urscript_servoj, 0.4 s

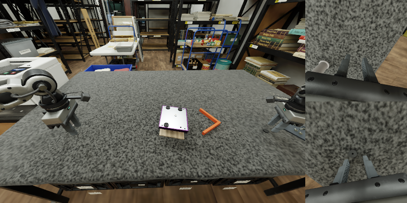R joints 93 68 -118 49 -72 72 -86, 426 -614 39, 0 0 -100, 90 -44 0, 36. L joints 73 68 -73 115 -95 95 -35, 389 301 113, 0 0 -100, -99 -16 0, 31. Torso joints 340. Base. Camera 125 -3 463, 77 -2 -64, -3 -100 0
servoj([1.6172, 1.1825, -2.0520, 0.8484, -1.2607, 1.2622, -1.5084]) # right
rq_move(171) # right
servoj([1.2797, 1.1898, -1.2657, 2.0058, -1.6542, 1.6509, -0.6116]) # left
rq_move(182) # left
set_torso([0.340])
set_base([0.000, 0.000, 0.0000])

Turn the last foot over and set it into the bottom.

servoj([1.6155, 1.1877, -2.0551, 0.8772, -1.2682, 1.2493, -1.4847]) # right
set_base([0.000, 0.000, -0.0002])
